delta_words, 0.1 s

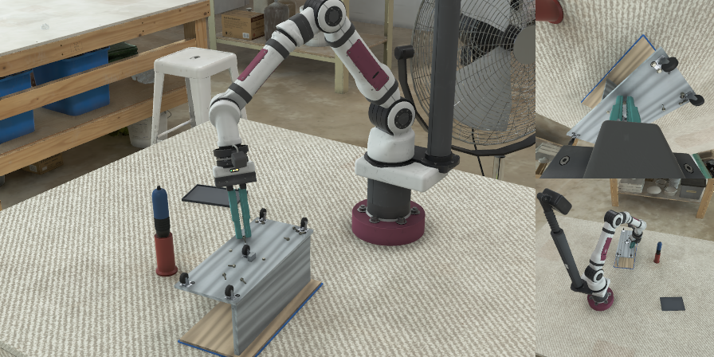R -74 746 1410, 11 95 -29, 98 -7 16, 6. Camera 887, -1 41 91, 100 3 0

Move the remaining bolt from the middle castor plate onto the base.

R open 7
